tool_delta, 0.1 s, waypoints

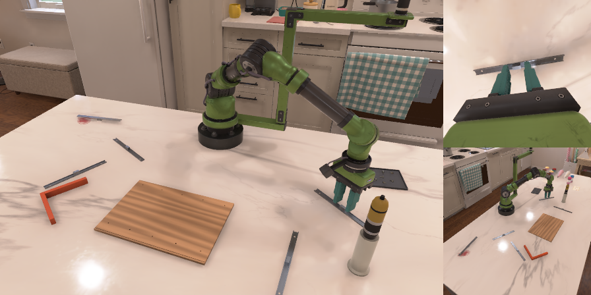R 330 604 658, 0 100 0, -54 0 84, 31. Camera 632, 0 54 84, 100 1 0

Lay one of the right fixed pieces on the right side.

R501498509501500501500
